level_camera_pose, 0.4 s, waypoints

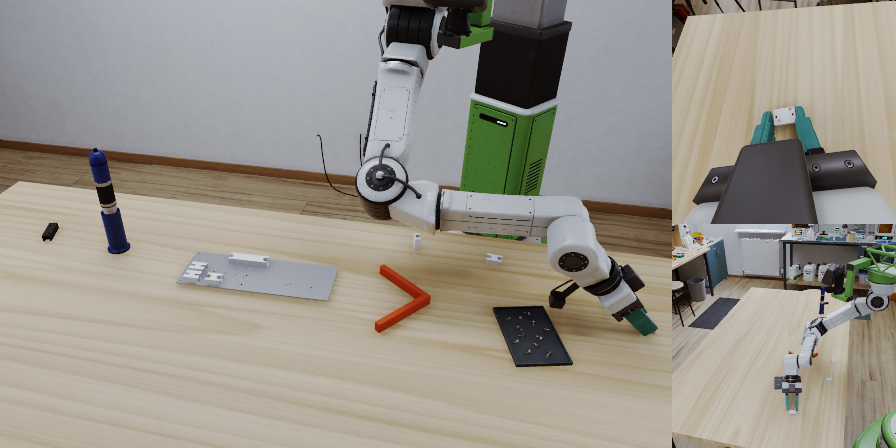R 545 700 796, 71 71 0, 0 0 -100, 32. Base. Camera 721, 0 53 85, 100 0 0
R636675449571571500500500400032 B500500500

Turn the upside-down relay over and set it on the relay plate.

R636675449571571500500500400020
